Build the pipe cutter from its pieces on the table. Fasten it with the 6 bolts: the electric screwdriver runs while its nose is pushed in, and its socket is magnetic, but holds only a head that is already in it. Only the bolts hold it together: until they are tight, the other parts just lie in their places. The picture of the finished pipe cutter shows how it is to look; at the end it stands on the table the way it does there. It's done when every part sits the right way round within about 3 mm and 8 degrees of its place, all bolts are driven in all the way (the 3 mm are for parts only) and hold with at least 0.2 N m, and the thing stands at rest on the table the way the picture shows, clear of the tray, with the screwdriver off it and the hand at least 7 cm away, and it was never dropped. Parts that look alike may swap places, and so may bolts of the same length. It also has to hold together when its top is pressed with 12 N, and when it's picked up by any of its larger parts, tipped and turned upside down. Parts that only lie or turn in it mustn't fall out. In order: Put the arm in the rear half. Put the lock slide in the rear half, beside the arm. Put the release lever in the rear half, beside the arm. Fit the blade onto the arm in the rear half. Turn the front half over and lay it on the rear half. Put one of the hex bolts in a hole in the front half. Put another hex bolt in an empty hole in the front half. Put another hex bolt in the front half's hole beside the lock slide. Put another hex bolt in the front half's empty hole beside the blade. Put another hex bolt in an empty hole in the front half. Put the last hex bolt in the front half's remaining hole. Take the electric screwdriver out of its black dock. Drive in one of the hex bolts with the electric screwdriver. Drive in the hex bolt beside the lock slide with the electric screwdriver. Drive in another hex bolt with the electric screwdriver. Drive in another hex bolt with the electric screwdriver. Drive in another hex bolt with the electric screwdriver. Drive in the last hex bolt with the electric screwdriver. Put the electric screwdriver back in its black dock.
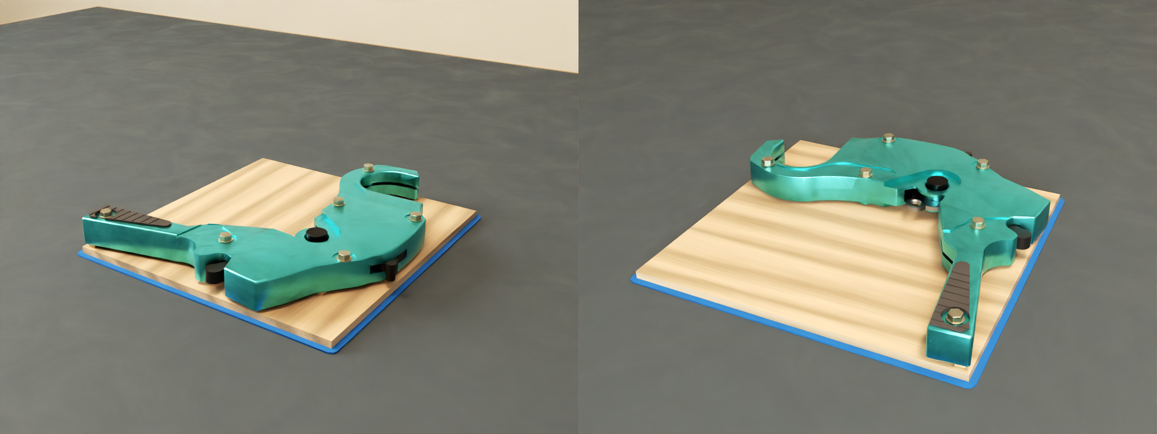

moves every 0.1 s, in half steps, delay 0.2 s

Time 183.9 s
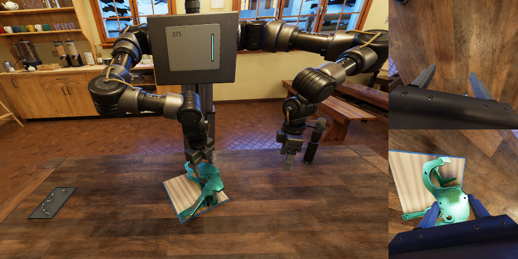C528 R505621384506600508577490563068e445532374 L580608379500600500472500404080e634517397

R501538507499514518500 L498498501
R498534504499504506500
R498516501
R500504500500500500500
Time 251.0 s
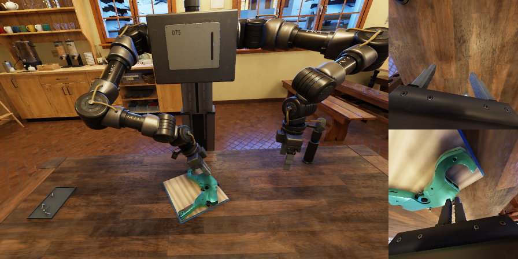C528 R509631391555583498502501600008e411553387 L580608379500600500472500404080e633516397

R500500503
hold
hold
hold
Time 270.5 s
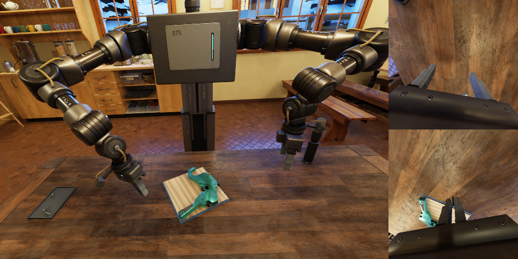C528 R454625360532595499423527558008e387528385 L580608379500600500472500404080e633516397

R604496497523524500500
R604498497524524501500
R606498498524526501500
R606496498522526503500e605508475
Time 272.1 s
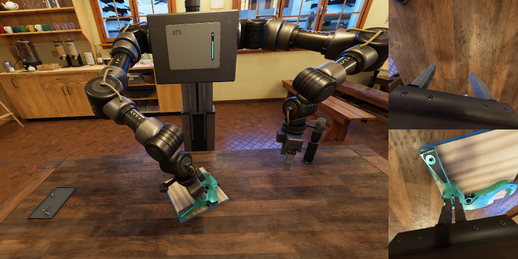C528 R502629360534592522453496588008e433538375 L580608379499600500472500404080e633516397

hold
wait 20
R500500500497498500500
R500502500496498498500
R500502500495498497500
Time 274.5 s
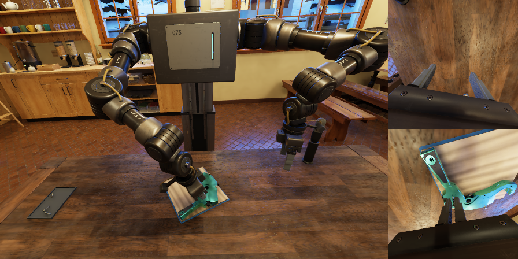C528 R502629360534592521453497588008e433538375 L580608379499600500472500404080e633516397

R498502501495498497500
R498500501493498498500
R500500500493498498500
R502502499495498497500
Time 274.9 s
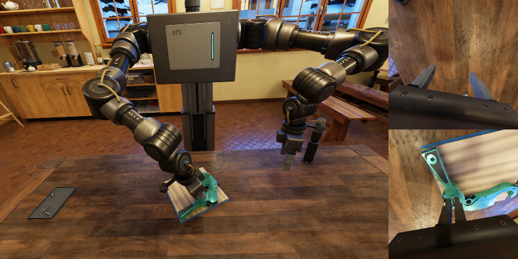C528 R502630360535592518451502587008e430538376 L580608379499600500472500404080e633516397

R499504498496498498500
R500504500
R500504500
R500504500
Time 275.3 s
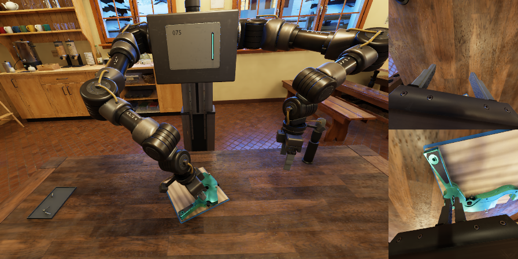C528 R502630360536592516450505587008e429539376 L580608379499600500472500404080e633516397

R500504500
hold
R501502502
R501504502
R501504502502500499500
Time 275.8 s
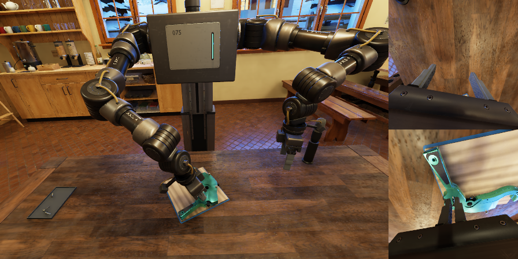C528 R502631360536592516450505587008e429539376 L580608379499600500472500404080e633516397

R501504502506500488500
R500504500514500476500
R498502497518500468500
R498500497520500467500
R496502498518500468500
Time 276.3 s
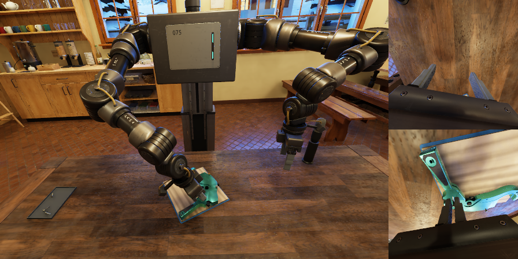C528 R502631360546586522451504587008e425543378 L580608379499600500472500404080e633516397

R496502498516500469500
R496502498511500479500
hold
hold
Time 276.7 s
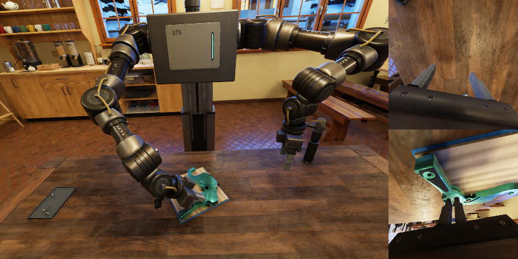C528 R501632360564569533451504587008e426547380 L580608379499600500472500404080e633516397

R499500498500502500500
hold
hold
hold
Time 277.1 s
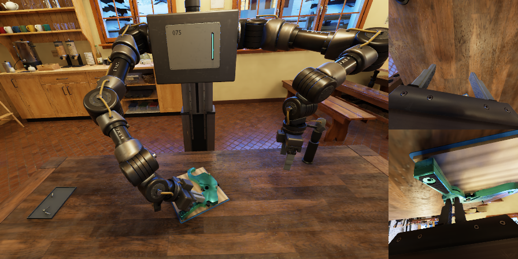C528 R501632360566567533452504588008e426548380 L580608379499600500472500404080e633516397

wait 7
R499500498500500500515
R499500498500500500505
hold
hold
hold
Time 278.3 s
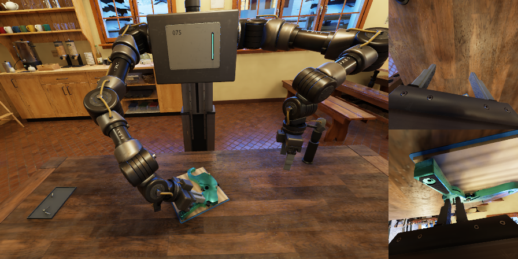C528 R501632359566567533452503588013e426547380 L580608379499600500472500404080e633516397

hold
R498498501
R490490497
R485478494500500500504
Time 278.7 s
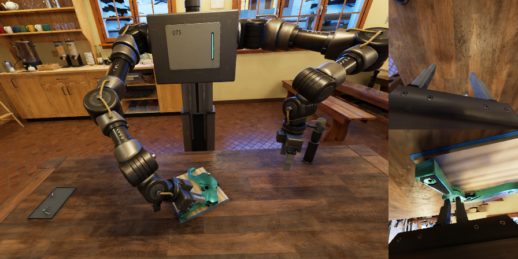C528 R501632359566567533452503588013e426547380 L580608379499600500472500404080e633516397

R484464492
R486458496500500500507
R489462496
R495470497
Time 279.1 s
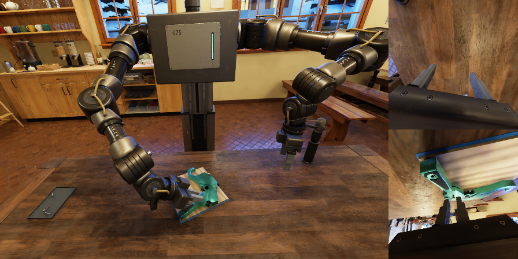C528 R498626358566568533452504588020e420544379 L580608379499600500472500404080e633516397

hold
R498496501
hold
hold
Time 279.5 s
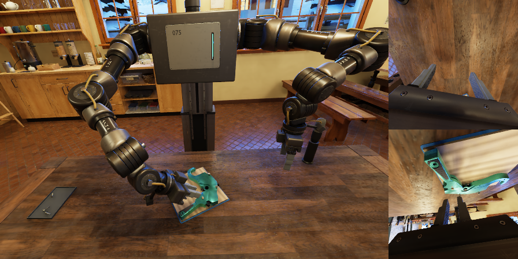C528 R497621357566568533452503588020e418542379 L580608379499600500472500404080e633516397

R500500500
hold
hold
hold
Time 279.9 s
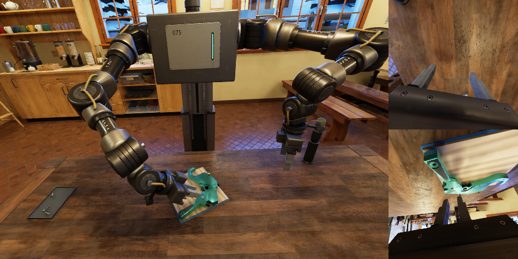C528 R497621358566568533452503588020e418542379 L580608379499600500472500404080e633516397

hold
hold
hold
hold
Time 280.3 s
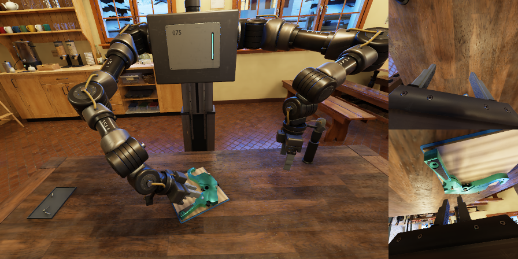C528 R497621357566568533452503588020e418542379 L580608379499600500472500404080e633516397

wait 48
R498500501 L497500500 B500500496
R491500502 L493500495500502500500 B500500490
R480500500500504500500 L486500488500504500500 B500500482
R474500500500506500500 L478498485500506500500 B500500475
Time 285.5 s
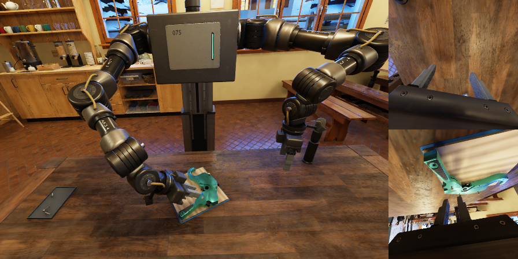C528 R495621358566568532453503588020e416542380 L579608378499600500470500404080e632516395

R471500502499506498500 L472498484500508500500 B500500468
R472500504499506498500 L475500484499506498500 B500500463
R477500506500506500500 L477500487499506498500 B500500457
R478498505500506500500 L479498489500506500500 B500500451
